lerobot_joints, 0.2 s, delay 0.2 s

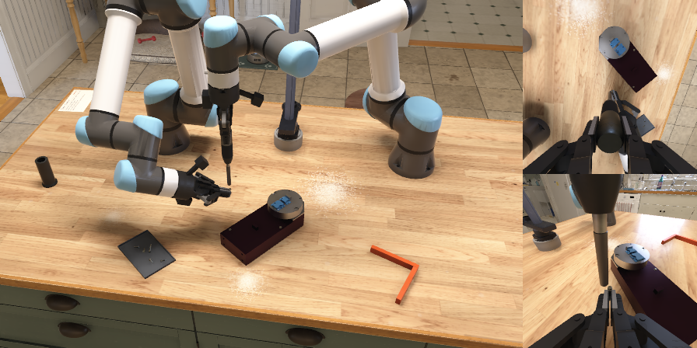R joints -5 14 121 89 44 35, 413 -140 113, -44 76 -48, 87 50 0, 2. L joints 46 18 76 94 90 -34, 394 -120 303, 0 0 -100, 99 17 0, 30. Camera 1408 142 1025, -76 -13 -64, -16 99 -1
{"right_j1.pos": -4.8, "right_j2.pos": 13.8, "right_j3.pos": 121.0, "right_j4.pos": 88.7, "right_j5.pos": 43.7, "right_j6.pos": 34.6, "right_grip.pos": 2, "left_j1.pos": 46.2, "left_j2.pos": 17.8, "left_j3.pos": 75.9, "left_j4.pos": 93.9, "left_j5.pos": 90.1, "left_j6.pos": -34.0, "left_grip.pos": 35}

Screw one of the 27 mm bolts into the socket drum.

{"right_j1.pos": -4.8, "right_j2.pos": 13.9, "right_j3.pos": 121.0, "right_j4.pos": 88.7, "right_j5.pos": 43.7, "right_j6.pos": 34.6, "right_grip.pos": 0, "left_j1.pos": 45.5, "left_j2.pos": 18.0, "left_j3.pos": 76.8, "left_j4.pos": 95.0, "left_j5.pos": 90.0, "left_j6.pos": -34.6, "left_grip.pos": 0}
